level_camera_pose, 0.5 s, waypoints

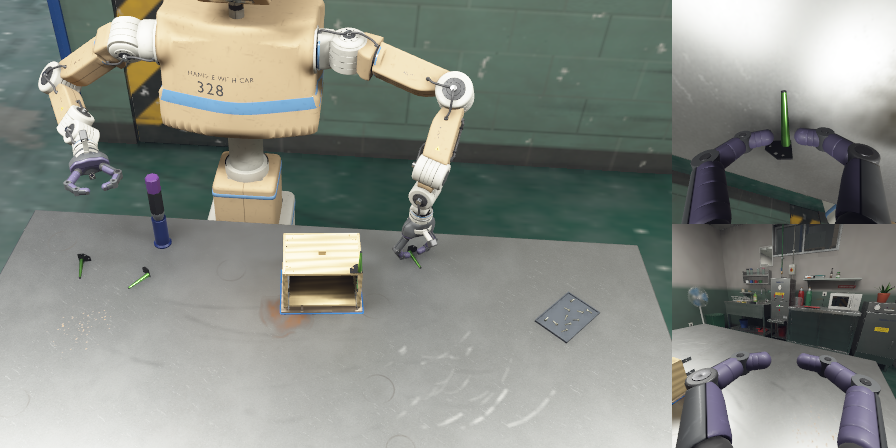R -521 1104 1338, 38 0 -93, -93 1 -38, 26, tips 0 -21 130, 0 21 131. L 251 1407 1463, -2 100 7, -91 1 -42, 21, tips 0 19 130, 0 -19 131. Base. Camera 1416, 2 66 75, 100 -3 0
R370776584538500407407501462026t500500500i500500500 L563852616498600507409501458021t500500500i500500500 B500500500

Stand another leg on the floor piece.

R370776585538500407407501462026i500499500 L562854616498600506409500458021
